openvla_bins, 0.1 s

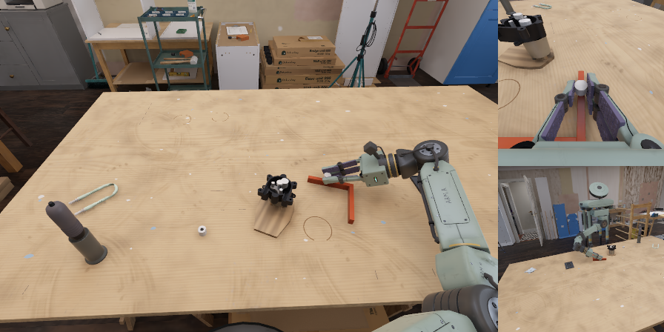R 238 31 721, -83 20 52, 28 -66 70, 19. Base. Camera 553, 0 -73 -68

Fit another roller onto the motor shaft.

128 129 129 128 128 128 22 128 128 128
